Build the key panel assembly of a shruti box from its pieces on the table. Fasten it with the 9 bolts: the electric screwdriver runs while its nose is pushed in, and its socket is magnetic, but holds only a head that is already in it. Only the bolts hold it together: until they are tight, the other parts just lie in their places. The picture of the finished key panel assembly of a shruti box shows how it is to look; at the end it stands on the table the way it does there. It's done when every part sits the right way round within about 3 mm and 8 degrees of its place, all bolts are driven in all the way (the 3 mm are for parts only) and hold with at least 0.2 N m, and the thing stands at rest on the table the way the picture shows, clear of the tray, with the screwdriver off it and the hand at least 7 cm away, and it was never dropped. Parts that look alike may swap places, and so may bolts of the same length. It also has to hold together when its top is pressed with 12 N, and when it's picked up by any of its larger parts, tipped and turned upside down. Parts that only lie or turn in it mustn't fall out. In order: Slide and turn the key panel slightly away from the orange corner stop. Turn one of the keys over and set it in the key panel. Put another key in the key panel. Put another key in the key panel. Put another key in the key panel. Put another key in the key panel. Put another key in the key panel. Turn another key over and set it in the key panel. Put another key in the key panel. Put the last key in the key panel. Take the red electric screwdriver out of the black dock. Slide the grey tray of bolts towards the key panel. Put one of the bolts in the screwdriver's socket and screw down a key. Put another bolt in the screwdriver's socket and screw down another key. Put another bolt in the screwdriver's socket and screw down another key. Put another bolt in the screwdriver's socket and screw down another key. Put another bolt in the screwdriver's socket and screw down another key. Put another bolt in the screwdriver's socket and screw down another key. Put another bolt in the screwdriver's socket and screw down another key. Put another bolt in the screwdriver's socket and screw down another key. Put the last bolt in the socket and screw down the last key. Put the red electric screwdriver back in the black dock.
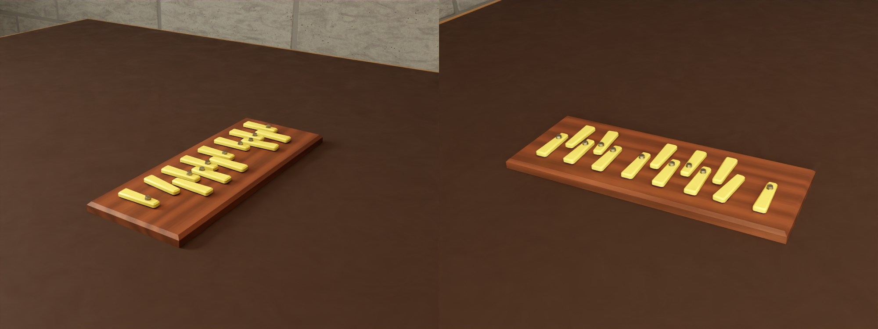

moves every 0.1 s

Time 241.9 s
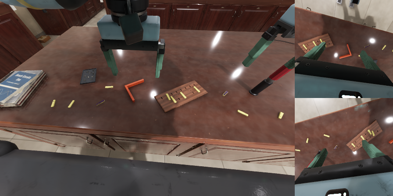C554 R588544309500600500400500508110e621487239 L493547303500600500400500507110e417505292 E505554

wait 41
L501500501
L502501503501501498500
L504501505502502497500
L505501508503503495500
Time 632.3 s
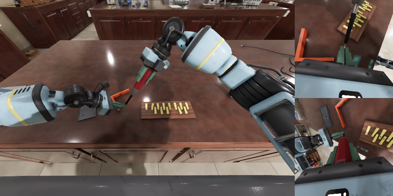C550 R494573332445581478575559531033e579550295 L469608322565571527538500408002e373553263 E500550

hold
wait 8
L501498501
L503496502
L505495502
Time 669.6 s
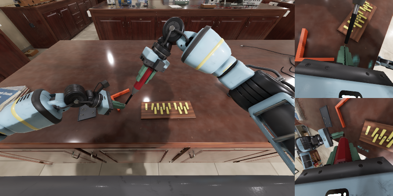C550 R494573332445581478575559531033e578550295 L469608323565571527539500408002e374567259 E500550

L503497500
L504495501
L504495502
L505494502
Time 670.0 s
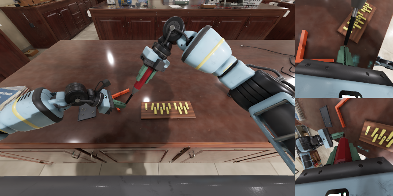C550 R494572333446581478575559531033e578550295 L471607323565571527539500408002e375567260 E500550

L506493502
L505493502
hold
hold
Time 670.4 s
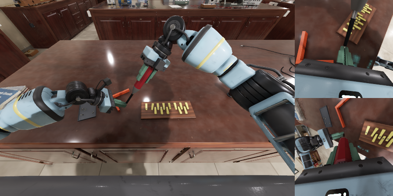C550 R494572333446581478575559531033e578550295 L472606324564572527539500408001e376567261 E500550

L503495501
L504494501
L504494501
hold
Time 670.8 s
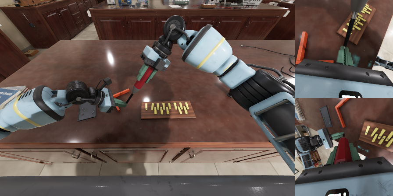C550 R494572333446581478575559531033e578550295 L472605324564572527539499408002e376567261 E500550

L504494502
hold
hold
L503495501
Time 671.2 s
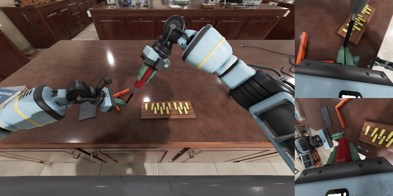C550 R494572333446581478575559531033e578550295 L472605324564572527539500408002e376567262 E500550

L503495501
hold
hold
hold
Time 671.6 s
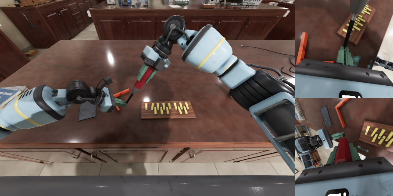C550 R494572333446581478575559531033e578550295 L472605324564572527539499408002e376567262 E500550

hold
hold
hold
L503496501501500499515
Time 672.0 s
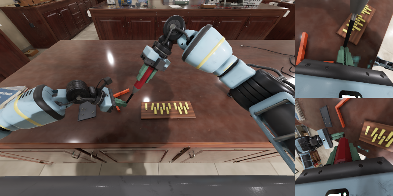C550 R494572333446581478575559531033e578550295 L472605324564572527539500408002e376567262 E500550

L503496501501500499508
hold
hold
R502498500 L500502500
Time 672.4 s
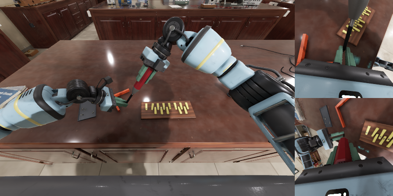C550 R494572332445581478575559531033e578550295 L473604324565571527539500408010e377567262 E500550

R506494501501500499500 L500507498
R514492502501500496500 L505512498
R526492501503500492500 L518513498
R536495500505500487500 L533509499
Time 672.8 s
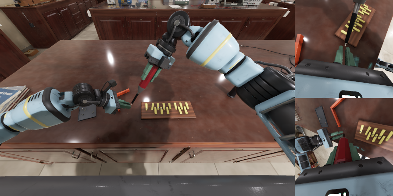C550 R502570333453586481580551533033e581547295 L479608324565571527539500408009e379569263 E500550

R541500498507500484500 L545505501
R543501497507500482500 L549505502
R541502497507500483500 L549504502
R537502497507500484500 L546503502e536508521
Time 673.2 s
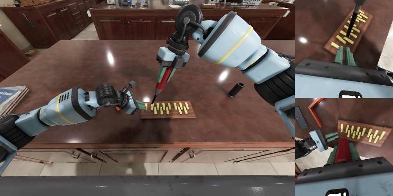C550 R519572332477597491590525537033e590542293 L499610325565571527539500408009e393575273 E500550

R534502497506500485500 L543503501
R531502497505500487500 L540503500
R526503498504500489500e513488494 L536504500
R521505499503500492500e511486495 L531505500
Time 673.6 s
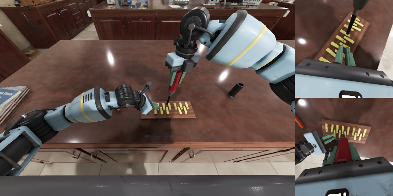C550 R531574331494600498592507538033e596538290 L514612325565571527539500408009e408578280 E500550

R514508499502500494500 L526506500
R507510498501500497500 L521509500
R502507500501500499500 L513510501
R500505500 L506512500
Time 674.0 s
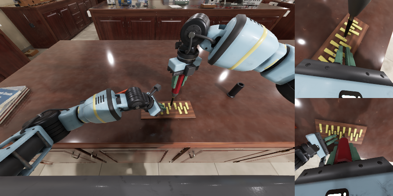C550 R535577331499600500593500538033e598537289 L524615325565571527539500408009e417581282 E500550

L502510500
L500507499
R500499500
L499501500
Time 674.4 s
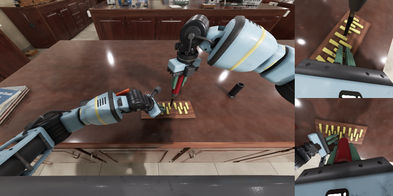C550 R535578330499600500593500538033e599537289 L524618325565571527539500408009e417582281 E500550

hold
hold
L500500500
hold
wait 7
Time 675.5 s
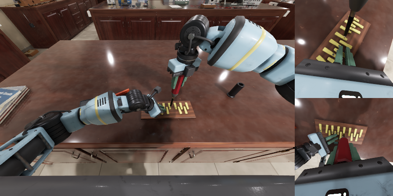C550 R535578331499600500593501538033e599537289 L524618325565571527539500408009e417582281 E500550

hold
hold
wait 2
R500501499
R500502499
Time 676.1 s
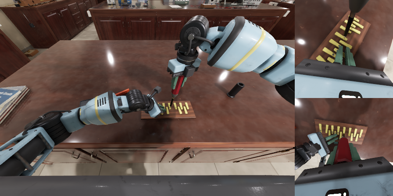C550 R535579330499600500593501538033e599537289 L524618325565571527539500408009e417582281 E500550

R500502500
hold
hold
R500500500
hold
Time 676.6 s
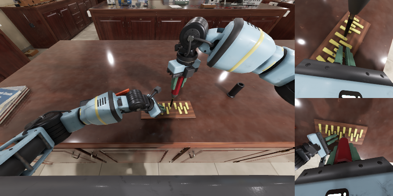C550 R535579330499600500593501538033e599538289 L524618325565571527539500408009e417582281 E500550

R500500500
hold
R500500500
R500501500
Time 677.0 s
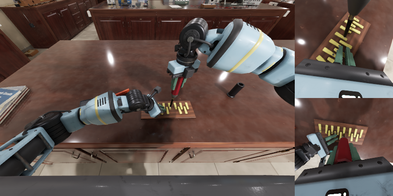C550 R535580331499600500593501538033e599538289 L524618325565571527539500408009e417582281 E500550

R500501500
R500500500
R500500499
R500500499
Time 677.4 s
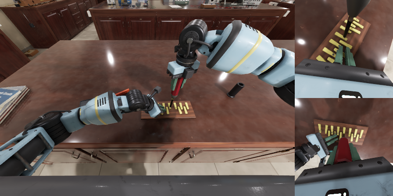C550 R535581330499600500593501538033e599538289 L524618325565571527539500408009e417582281 E500550

R500500499
R500501500
R500501500
R499501500
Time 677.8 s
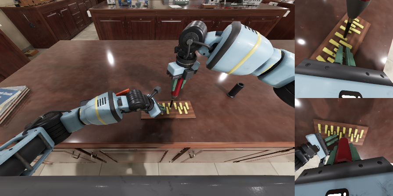C550 R535582330499600500593501538033e599539289 L524618325565571527539500408009e417582281 E500550

R500499500
R500499500
hold
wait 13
R499500499
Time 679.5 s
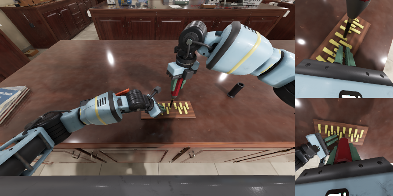C550 R534582330499600500593500538033e599539289 L524618325565571527539500408009e417582281 E500550

R499502499
R499504500
R500504500
R500504500
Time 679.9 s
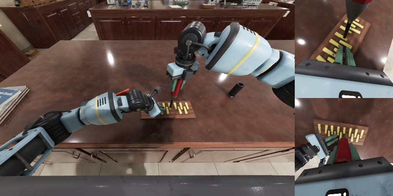C550 R534582330500600500593500538033e599539289 L524618326565571527539500408009e417582281 E500550

R500504500500500500500
R500504500
R500504500
R500504500
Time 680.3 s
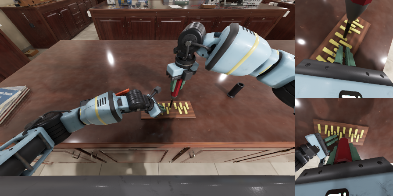C550 R534582330500600500593500538033e599539289 L524618326565571527539500408009e417582281 E500550

R500505500
hold
hold
hold
